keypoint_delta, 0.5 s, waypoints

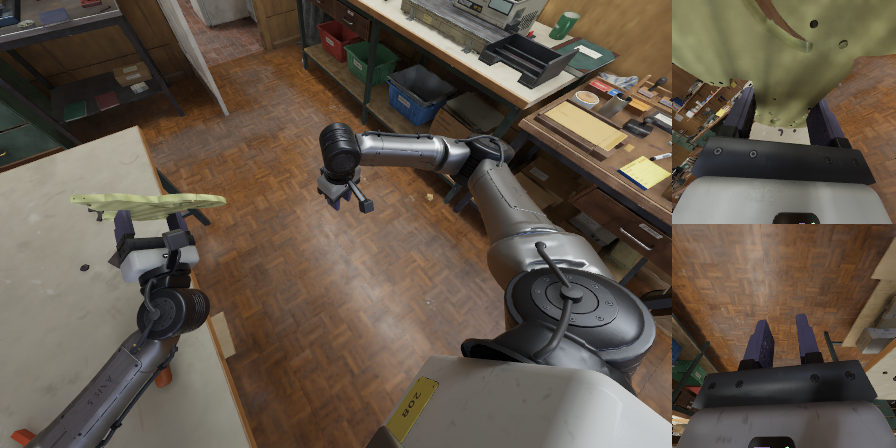R 8 497 339, 1 100 1, -70 1 -71, 30. L -331 353 197, -45 -18 88, 51 75 42, 64. Base. Head -45 62. Camera 709, 0 88 47, 100 0 0

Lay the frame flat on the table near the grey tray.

R500571500 L500572500493490495506509506
